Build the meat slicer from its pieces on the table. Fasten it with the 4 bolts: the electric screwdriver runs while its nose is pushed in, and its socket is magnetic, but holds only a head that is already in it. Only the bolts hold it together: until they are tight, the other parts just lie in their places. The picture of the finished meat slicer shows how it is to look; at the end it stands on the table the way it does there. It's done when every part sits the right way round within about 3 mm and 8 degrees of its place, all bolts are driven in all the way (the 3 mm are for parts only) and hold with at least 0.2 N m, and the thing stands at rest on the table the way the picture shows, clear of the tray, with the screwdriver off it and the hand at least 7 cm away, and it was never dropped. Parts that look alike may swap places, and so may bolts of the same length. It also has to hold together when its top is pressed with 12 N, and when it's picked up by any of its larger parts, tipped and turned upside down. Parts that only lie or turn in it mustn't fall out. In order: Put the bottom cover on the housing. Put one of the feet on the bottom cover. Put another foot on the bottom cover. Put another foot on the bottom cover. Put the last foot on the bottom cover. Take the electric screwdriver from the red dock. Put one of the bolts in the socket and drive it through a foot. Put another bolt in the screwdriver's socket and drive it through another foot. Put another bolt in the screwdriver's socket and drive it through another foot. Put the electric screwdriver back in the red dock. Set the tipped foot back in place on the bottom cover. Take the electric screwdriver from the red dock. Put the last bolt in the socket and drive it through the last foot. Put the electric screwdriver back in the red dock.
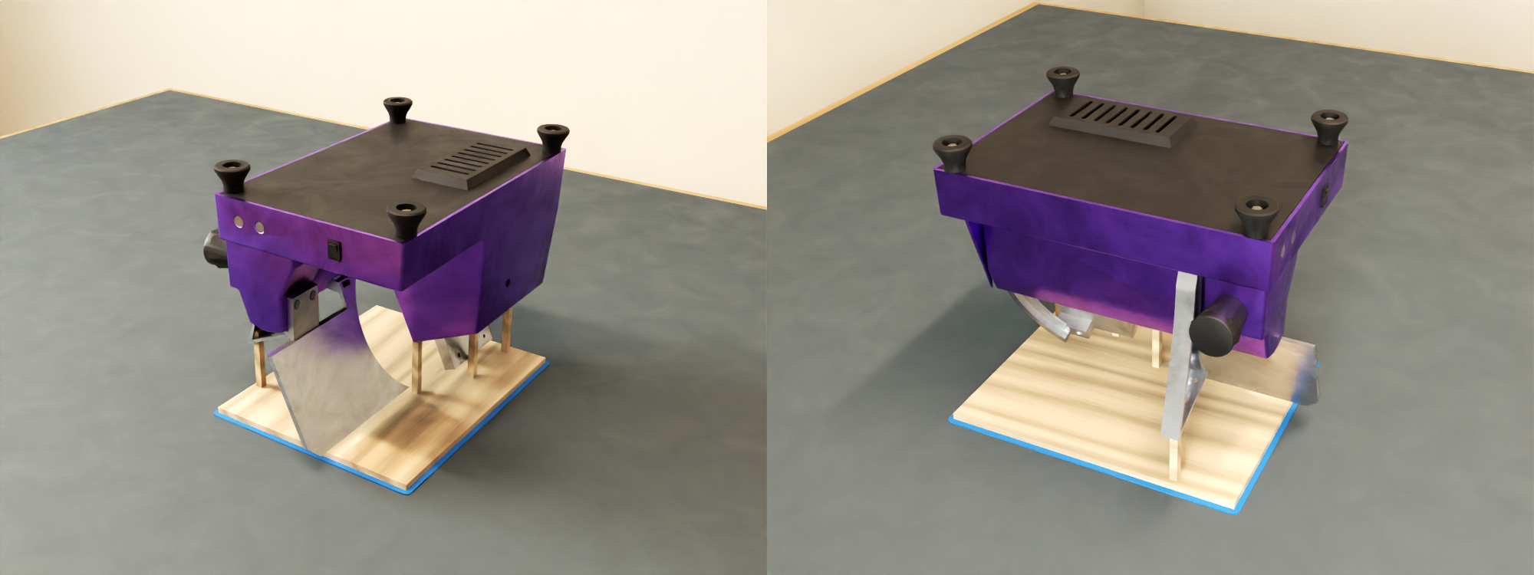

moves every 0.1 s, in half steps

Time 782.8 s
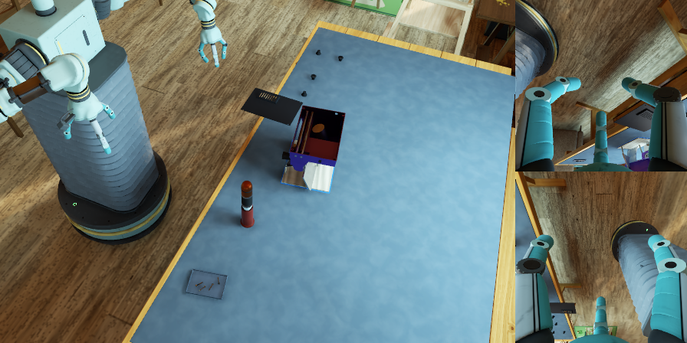C552 R380740472500600500441500581142t500418647i571541647m429541647e318696442 L456799637513597481574504567069t500543647i537479646m463479646e403733701

L605490438467394513500t500503500i503498500m497498500
L609490436467394515500t500503500
L609492436465394517500t500503500i503499500m497498500
L609492436464394519500t500503500i503499500
L607492436462396521500t500503500i503499500m497499500
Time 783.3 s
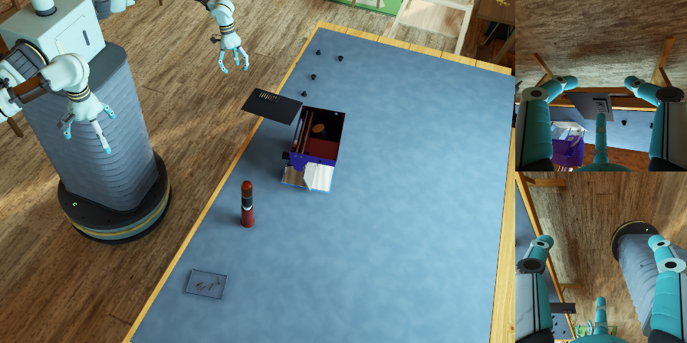C552 R380740472500600500441500581142t500418647i571541647m429541647e318696442 L481798622521593469500531595078t500547646i541477646m459476646e416738689

L597492441462406521500t500503500i502498500m498499500
L586492450466418521500i502499500m498499500
L567492462471436517500
L548494474479454512500
L527496484488472505500
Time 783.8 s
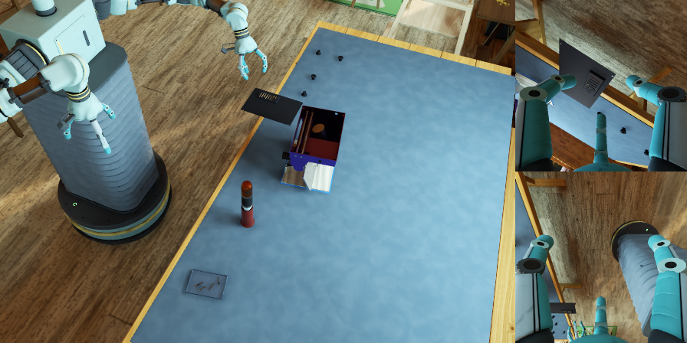C552 R380740472500600500441500581142t500418647i571541647m429541647e318696442 L496797613526589462453546576083t500550646i543476646m457475646e424743678

hold
hold
hold
hold
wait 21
L498504502494500497500
